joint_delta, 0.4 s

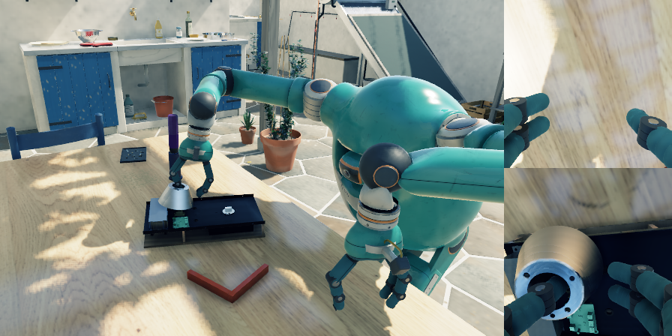R joints 99 82 -64 116 85 -83 -96, 516 -260 96, 20 -1 -98, -89 42 -19, 36, tips 0 -27 146, 12 26 146, -12 26 147. L joints 104 95 -68 116 -78 88 25, 456 330 133, 0 0 -100, 94 -35 0, 69, tips 0 44 146, 12 -42 146, -12 -43 146. Torso joints 366. Base. Camera 892 681 590, -48 -78 -39, -86 52 1

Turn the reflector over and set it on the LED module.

R499500500500499501502490t500506500i500495500m500495500 L500500500500500500500501t500500500i500500500m500500500 B500500500
